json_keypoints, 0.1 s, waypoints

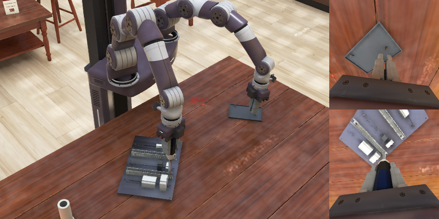R 396 -418 172, 0 -1 -100, 26 97 -1, 33. L 552 82 45, -5 -7 -100, 83 -55 0, 9. Base. Camera 860 -1362 1218, -35 68 -64, 89 46 1
{"right": {"points": [395.8, -417.0, 291.8, 389.0, -443.1, 172.0, 402.5, -392.4, 171.6]}, "left": {"points": [558.2, 91.2, 164.7, 564.0, 74.3, 45.1, 539.9, 90.2, 45.2]}, "base": [0.0, 0.0, 0.000]}

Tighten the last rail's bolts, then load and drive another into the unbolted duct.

{"right": {"points": [395.0, -417.5, 292.8, 393.1, -427.6, 172.8, 398.3, -407.8, 172.8]}, "left": {"points": [557.9, 91.0, 152.9, 564.3, 74.0, 33.3, 540.6, 91.5, 33.2]}, "base": [0.0, 0.1, 0.001]}
